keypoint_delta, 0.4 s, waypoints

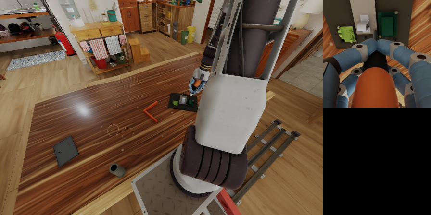R 214 473 552, -18 98 -6, 96 16 -24, 0, tips 20 -6 145, 18 5 146, -18 5 146, -18 -10 145. Base. Head -34 50. Camera 1380, 0 77 64, 100 0 0

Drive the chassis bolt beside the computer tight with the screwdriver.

R500499500496499501505501499t499510496i500483491m500485492r500516493 B500500500
